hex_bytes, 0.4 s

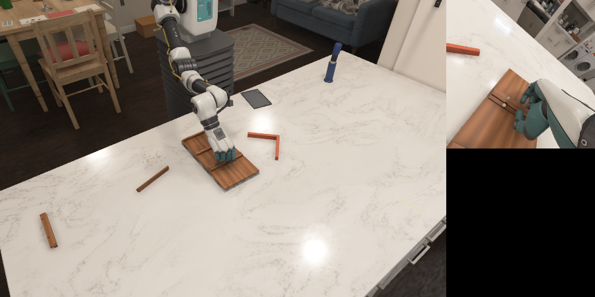R 1 798 824, 2 100 1, 59 -1 -81, 7, tips 18 31 106, 18 63 108, 6 44 73, -10 40 65, -21 40 59. Base. Camera 832, -1 67 74, 100 1 0

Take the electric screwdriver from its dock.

61B71475380C7CA845DF67FF7D17FF8038328018007FD80C800800800800800800800800800
